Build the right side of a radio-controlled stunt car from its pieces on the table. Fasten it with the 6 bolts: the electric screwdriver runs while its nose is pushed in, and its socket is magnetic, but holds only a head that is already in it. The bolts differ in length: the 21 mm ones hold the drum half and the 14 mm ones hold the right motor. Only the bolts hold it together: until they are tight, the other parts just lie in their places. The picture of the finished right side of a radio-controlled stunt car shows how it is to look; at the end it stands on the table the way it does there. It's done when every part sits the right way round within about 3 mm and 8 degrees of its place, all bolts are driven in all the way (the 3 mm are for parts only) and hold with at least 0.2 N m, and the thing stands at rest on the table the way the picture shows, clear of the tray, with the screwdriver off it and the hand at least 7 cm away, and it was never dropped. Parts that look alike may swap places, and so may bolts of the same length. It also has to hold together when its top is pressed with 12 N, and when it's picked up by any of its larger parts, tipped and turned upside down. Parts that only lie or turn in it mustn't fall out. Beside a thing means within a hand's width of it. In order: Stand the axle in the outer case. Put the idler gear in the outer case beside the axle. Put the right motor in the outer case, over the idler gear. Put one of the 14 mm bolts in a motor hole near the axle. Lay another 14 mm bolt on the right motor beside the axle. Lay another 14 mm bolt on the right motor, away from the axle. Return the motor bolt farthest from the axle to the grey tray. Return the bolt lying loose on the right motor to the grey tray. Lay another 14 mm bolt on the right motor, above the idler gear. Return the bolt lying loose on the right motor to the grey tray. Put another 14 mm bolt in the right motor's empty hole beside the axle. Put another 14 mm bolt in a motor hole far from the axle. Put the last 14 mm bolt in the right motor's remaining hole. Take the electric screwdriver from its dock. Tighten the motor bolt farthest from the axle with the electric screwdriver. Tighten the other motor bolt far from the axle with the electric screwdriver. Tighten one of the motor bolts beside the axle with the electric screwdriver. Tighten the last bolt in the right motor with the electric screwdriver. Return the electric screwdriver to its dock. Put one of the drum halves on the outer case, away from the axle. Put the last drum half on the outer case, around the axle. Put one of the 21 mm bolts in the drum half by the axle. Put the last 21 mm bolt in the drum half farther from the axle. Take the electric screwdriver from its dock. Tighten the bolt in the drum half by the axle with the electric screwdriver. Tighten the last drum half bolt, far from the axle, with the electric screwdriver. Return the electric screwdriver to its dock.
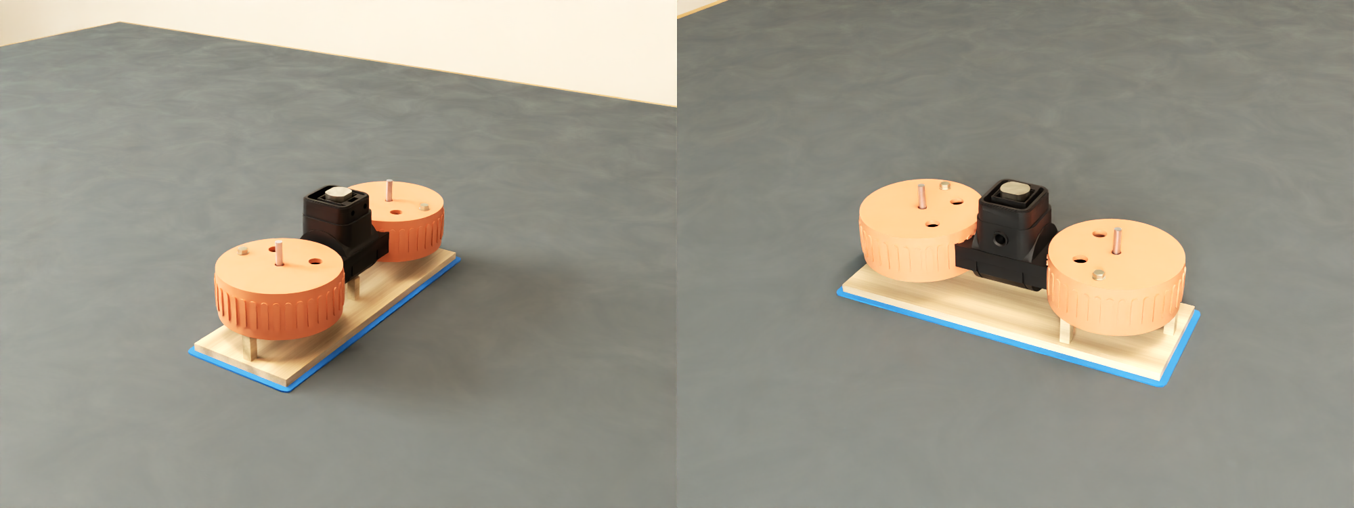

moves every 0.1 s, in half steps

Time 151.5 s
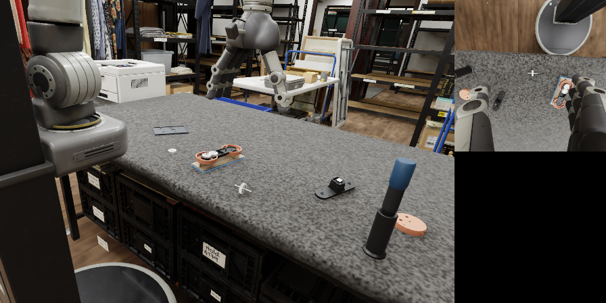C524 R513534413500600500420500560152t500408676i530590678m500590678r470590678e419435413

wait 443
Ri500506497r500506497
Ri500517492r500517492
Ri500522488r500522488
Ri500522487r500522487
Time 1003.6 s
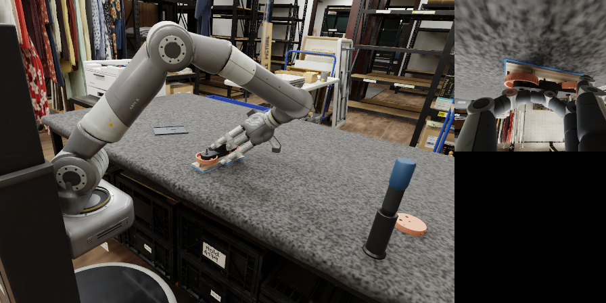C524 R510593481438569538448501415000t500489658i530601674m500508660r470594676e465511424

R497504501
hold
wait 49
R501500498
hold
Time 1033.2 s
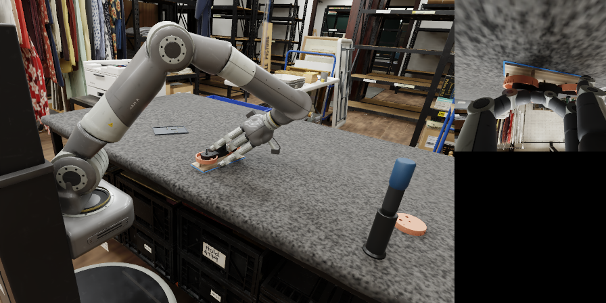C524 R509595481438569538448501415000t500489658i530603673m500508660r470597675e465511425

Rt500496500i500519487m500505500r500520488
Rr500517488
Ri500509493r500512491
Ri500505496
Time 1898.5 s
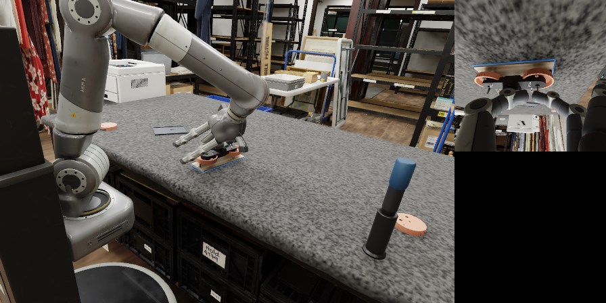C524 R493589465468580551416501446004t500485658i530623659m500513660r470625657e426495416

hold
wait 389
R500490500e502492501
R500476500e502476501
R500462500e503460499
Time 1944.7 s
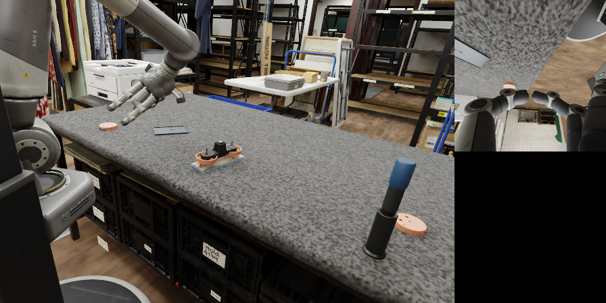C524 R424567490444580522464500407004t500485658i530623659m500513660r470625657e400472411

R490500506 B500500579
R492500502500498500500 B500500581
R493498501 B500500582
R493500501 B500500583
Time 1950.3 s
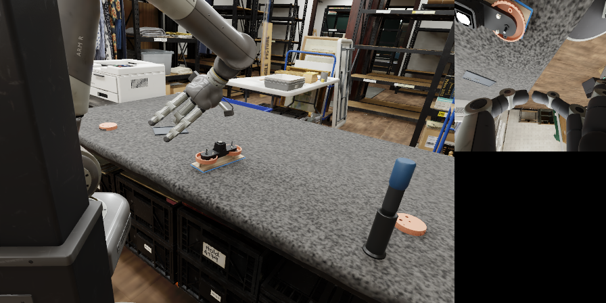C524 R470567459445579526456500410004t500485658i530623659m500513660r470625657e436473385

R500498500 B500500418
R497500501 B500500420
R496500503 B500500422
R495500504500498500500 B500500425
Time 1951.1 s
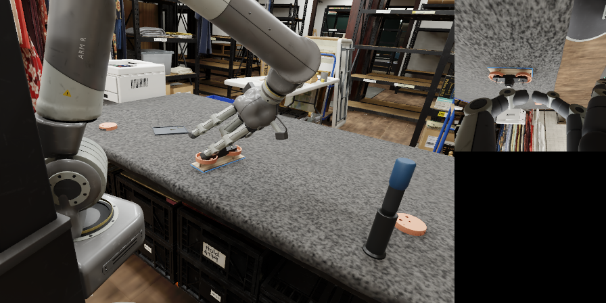C524 R509567430462580547423501436004t500485658i530623659m500513660r470625657e447473376

R489500512500496500500 B500500446
R489500512500496500500 B500500451
R490500515500496500500 B500500456
R489500517500496500500 B500500462
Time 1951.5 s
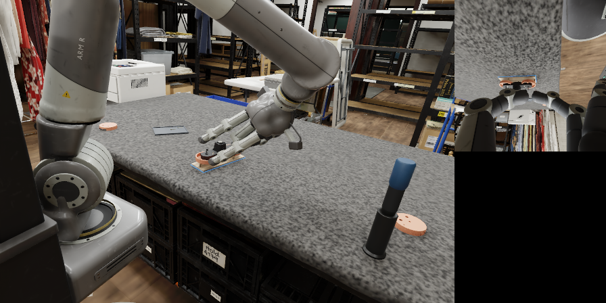C524 R517567420467579551416500445004t500485658i530623659m500513660r470625657e449473372

R489500517500494500500 B500500469
R488500518500494500500 B500500476
R488500518500494500500 B500500482
R487500520500494500500 B500500488
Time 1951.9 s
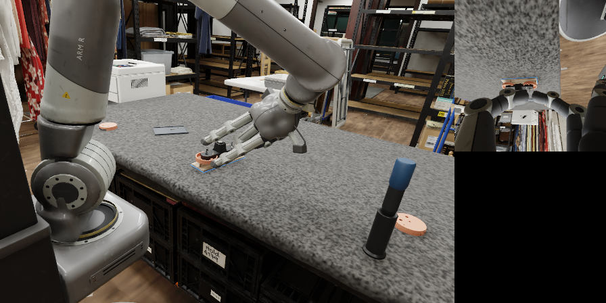C524 R518567417468579552415500447004t500485658i530623659m500513660r470625657e450472371

R487500520500494500500 B501500495
R489500519500494500500 B507500499
R491498516500496500500 B517500501
R496500511 B522500501
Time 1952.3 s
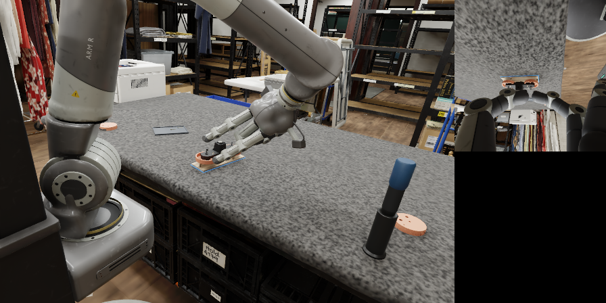C524 R519567424467579551417500445004t500485658i530623659m500513660r470625657e452472374

B516500501
hold
R497498496
hold
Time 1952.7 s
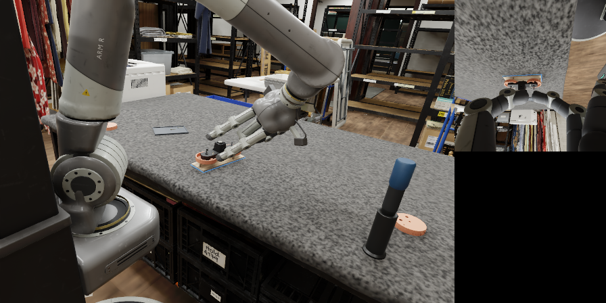C524 R520567426467579551417500445004t500485658i530623659m500513660r470625657e454472377

hold
hold
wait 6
Rt500492508i500499501m500508507
Rt500471519i500489508m500530518
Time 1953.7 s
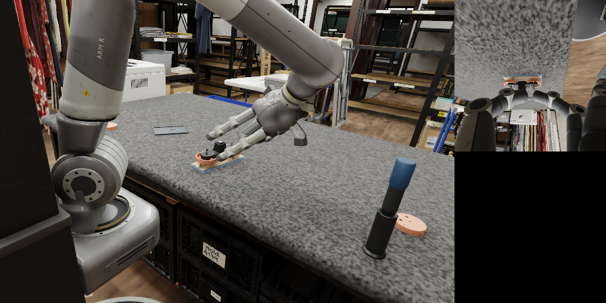C524 R520567426467579551417500445013t500481662i530622660m500518665r470625657e454472377

Rt500446521i500481513m500557520
Rt500438512i500476515m500565510
Rt500452501i500478511m500546499
Rm500523496
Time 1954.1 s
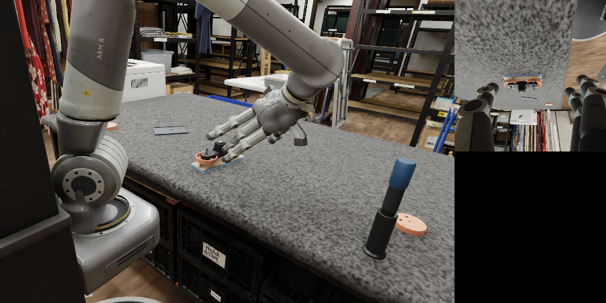C524 R520567426467579551417500445144t500418679i530594676m500585680r470625657e454472377

Rt500485496
Ri500498501m500503499
hold
Rt500498499
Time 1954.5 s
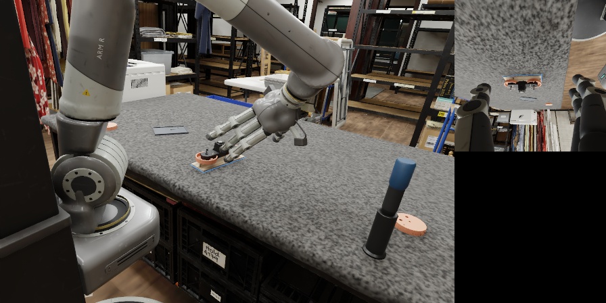C524 R520567426467579551417500445152t500408676i530591678m500590678r470625657e454472377

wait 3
Rt500501500i500498500m500498500
R501498498t500503501i500498501m500498501r500499501
R504496497t500506503i500495502m500495502r500496503
R508494493498500499500t500514505i500489504m500489504r500494505
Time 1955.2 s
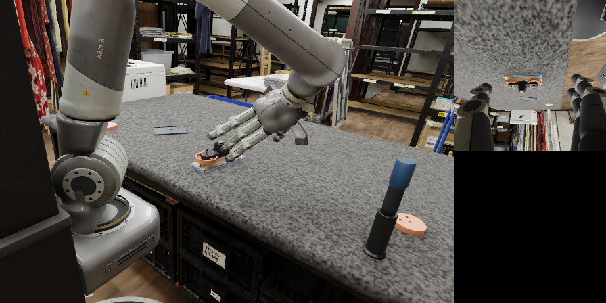C524 R521566426467580551417500445152t500412678i530587679m500587679r470622659e454472377

R513492489496498498500t500522506i500482505m500482505r500493506
R518486485495498497500t500522505i500483504m500483504r500492506
R521480482493498496500t500520503i500485502m500485502r500492506
R525478479493498496500t500510500i500493500m500493500r500492506
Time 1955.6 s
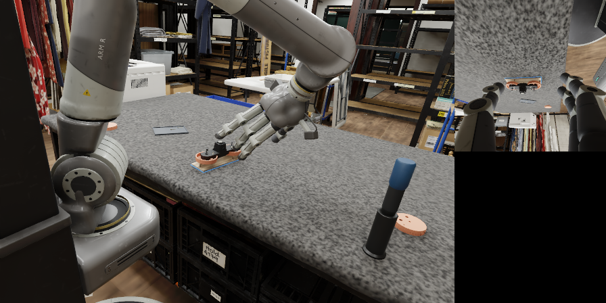C524 R525563422468583547417500443107t500436683i530567684m500566684r470613666e455472377

R530476478493498496500t500511499i500492500m500493500r500492505
R533476477494498494500t500506498i500496499m500496499r500492505
R533474477492498493500t500511497i500491498m500491498r500492505
R535474474491498495500t500507496i500493497m500493497r500492505
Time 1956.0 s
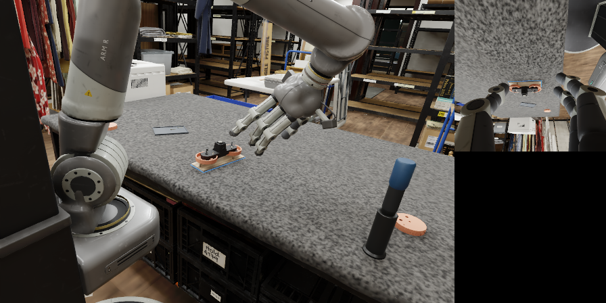C524 R532557417471586541418500442088t500446681i530557682m500557682r470604672e457473377

R539476471489498494500t500513495i500489497m500489497r500492504
R544476465488496493500t500511495i500490497m500490497r500495502
R549472461487496491500t500518494i500484496m500483496r500497501
R559472455485496490500t500523493i500477495m500477495r500496502
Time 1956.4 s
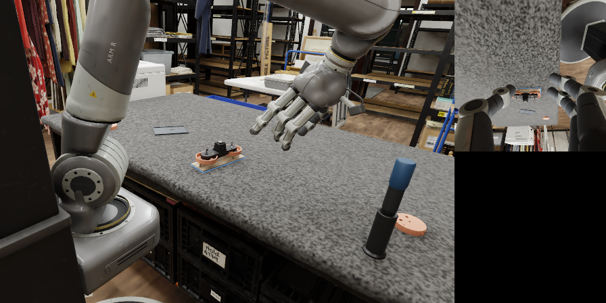C524 R543552409475591533420500440056t500462675i530542678m500541678r470597676e462474378

R566470447485496490500t500524493i500476495m500476495r500496501
R569470444483494489500t500492502i500502501m500502501r500527482
R568470442483494486500
R571472441483494486500
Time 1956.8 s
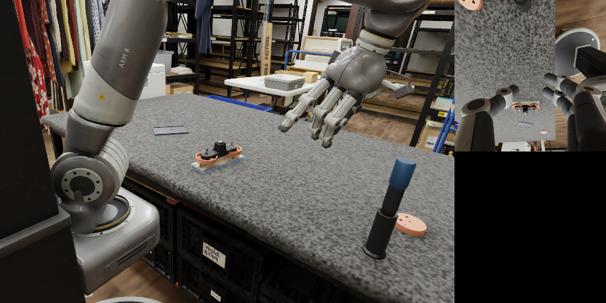C524 R558545396483596520423499437050t500463675i530537678m500537678r470619662e470477378

R576474441483494486500r500509493
R575480446483496486500m500502500r500504497
R572484448481496485500
R566494450483494486500
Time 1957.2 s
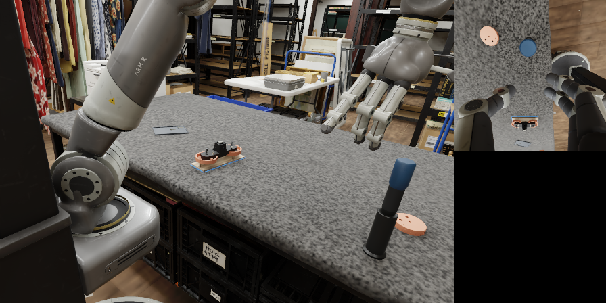C524 R575541383492600506425498434057t500459676i530539678m500539678r470625657e481482379

R559504455486494488500e532516492
R547512464488496489500
R535516474491498491500
R521520486495498493500
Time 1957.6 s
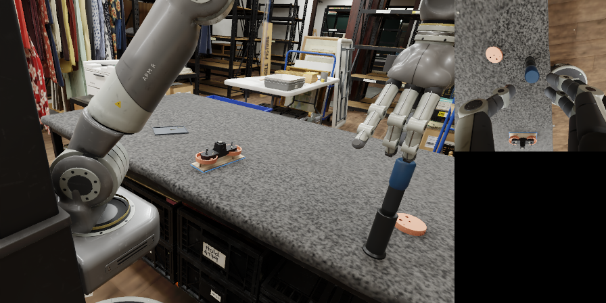C524 R585544376498600498427498432058t500458676i530539678m500539678r470625657e487485378

R511522492
R504518497499500497500
R501512498
R500506500
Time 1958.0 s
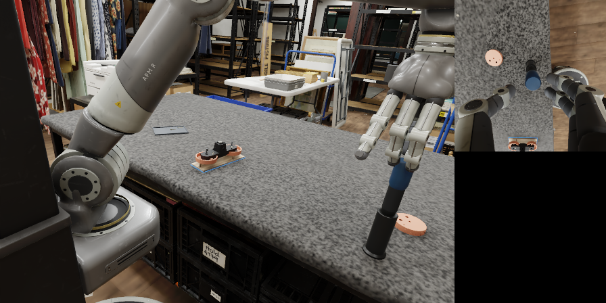C524 R586547375500600498427498432058t500458676i530539678m500539678r470625657e487485377

hold
hold
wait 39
R501504498
R501510498498500499500
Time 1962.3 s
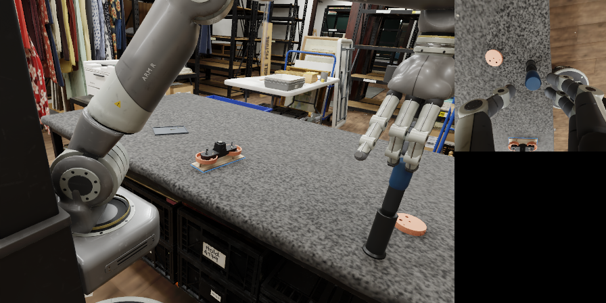C524 R586548375500600498427499432058t500458676i530539678m500539678r470625657e487485377

R501520498
R501530498
R502544496
R502554496t500501500m500499500
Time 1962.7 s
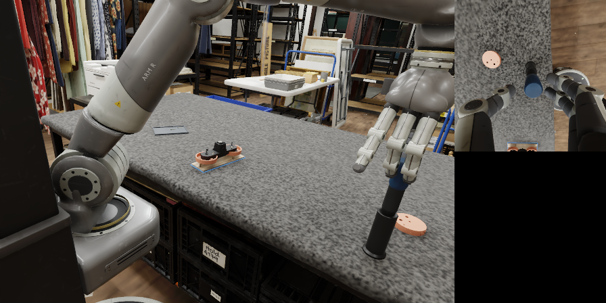C524 R586555374500600497427498432058t500458676i530539678m500539678r470625657e487485378

R499558497
R497560496t500502500i500498500m500498500
R497556496t500503500r500499500
R501548498t500507499i500494499m500495499r500497503
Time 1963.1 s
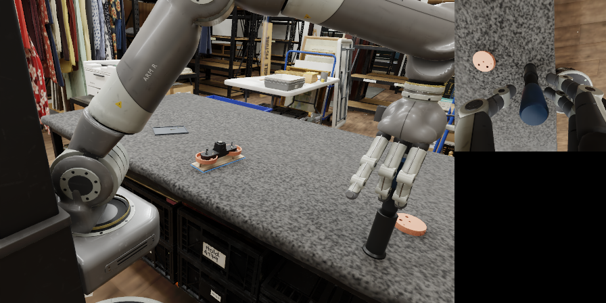C524 R586568373500600497427498432055t500460676i530538678m500538678r470624658e488486378

R501536498t500513497i500490498m500490498r500493506
R500526500t500515497i500488498m500488498r500493506
R500516500t500498501i500501501m500501501r500500499
R500508500r500505496
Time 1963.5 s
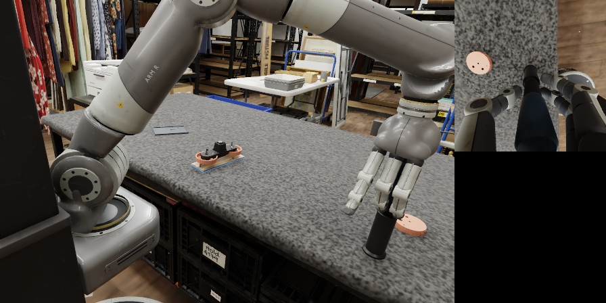C524 R586574373500600497427498432034t500471674i530528677m500529677r470616665e489486378

R500504500
hold
Rr500505496
Rr500504496
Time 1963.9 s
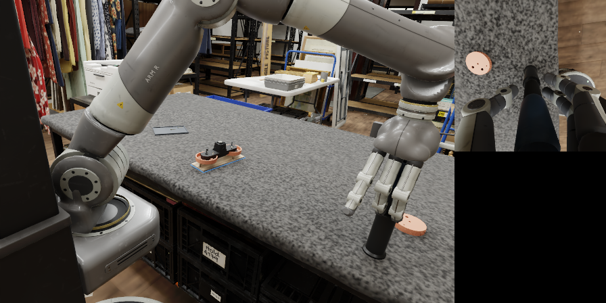C524 R586575373500600497427498432047t500464676i530534678m500534678r470622660e489486378

hold
Rt500504500i500497500m500497500
Rt500505500i500495500m500495500
Rt500505500m500495500
